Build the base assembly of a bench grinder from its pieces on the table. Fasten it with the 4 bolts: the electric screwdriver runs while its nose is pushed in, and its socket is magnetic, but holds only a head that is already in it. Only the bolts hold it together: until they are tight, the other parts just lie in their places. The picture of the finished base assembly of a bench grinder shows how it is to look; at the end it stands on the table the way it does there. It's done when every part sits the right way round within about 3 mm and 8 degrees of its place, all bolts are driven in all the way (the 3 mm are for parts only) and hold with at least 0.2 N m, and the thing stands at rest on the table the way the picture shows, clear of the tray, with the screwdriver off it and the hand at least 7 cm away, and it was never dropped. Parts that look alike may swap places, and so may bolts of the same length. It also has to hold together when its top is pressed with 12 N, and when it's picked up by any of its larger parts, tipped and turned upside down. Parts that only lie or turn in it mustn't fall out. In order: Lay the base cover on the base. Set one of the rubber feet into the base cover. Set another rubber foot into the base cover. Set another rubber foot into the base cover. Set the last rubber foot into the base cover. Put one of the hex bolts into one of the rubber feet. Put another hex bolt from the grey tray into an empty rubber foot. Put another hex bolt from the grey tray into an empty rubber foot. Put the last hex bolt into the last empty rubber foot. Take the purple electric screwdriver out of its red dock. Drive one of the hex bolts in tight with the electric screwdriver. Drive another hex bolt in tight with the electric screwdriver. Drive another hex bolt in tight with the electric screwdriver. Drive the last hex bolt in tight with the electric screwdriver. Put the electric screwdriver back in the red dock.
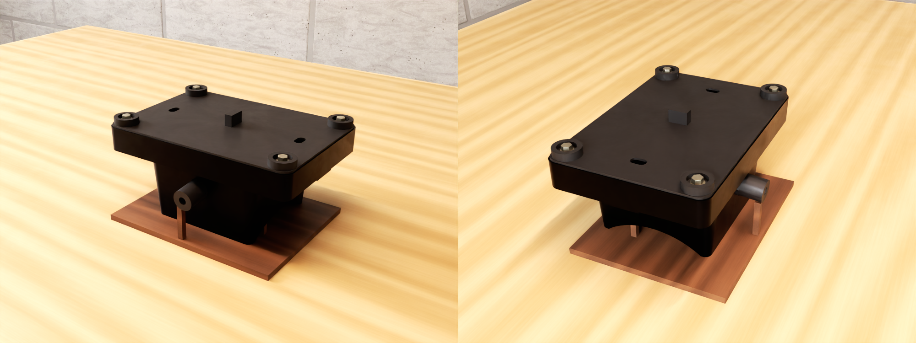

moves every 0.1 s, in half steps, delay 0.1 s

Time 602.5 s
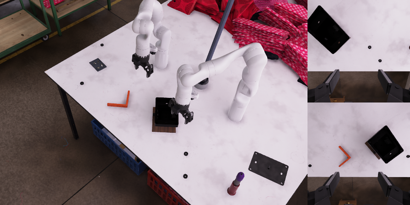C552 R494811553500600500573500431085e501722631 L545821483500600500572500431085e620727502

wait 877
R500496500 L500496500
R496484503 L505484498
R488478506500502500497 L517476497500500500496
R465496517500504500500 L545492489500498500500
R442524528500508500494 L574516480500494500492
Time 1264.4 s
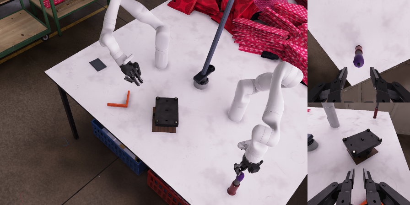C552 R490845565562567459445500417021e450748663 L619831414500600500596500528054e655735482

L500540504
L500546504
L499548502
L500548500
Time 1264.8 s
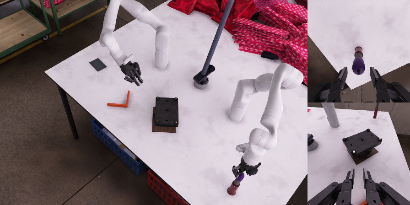C552 R490845565562567459445500417021e450748663 L619840414500600500596500528054e655736481

L499542502
L499532502
L500522500
L501516498
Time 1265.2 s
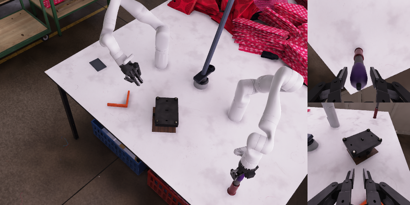C552 R490845565562567459445500417021e450748663 L619848414500600500596500528054e655738478

L501512498
hold
hold
L500498500500500500466
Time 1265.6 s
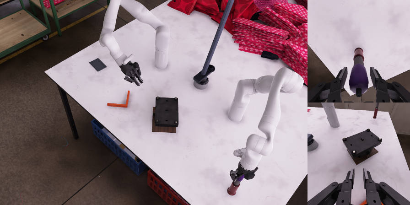C552 R490845565562567459445500417021e450748663 L619850414500600500596500528054e655739477

hold
L500500500
hold
hold
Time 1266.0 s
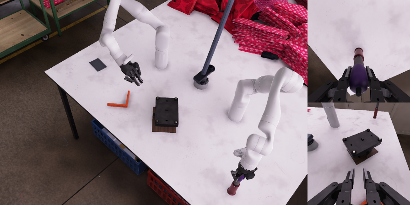C552 R490845565562567459445500417021e450748663 L619849414500600500596500528034e655738477

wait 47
L500494500
L500480500
L500458500
L500430500
L499418497
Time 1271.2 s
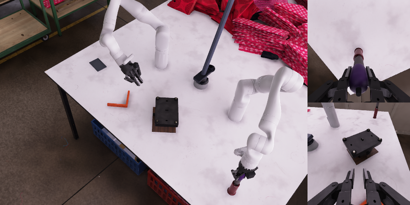C552 R490845565562567459445500417021e450748663 L619846414500600500596500528034e655738478

L498418499
L497420501
L495420506
L486428520
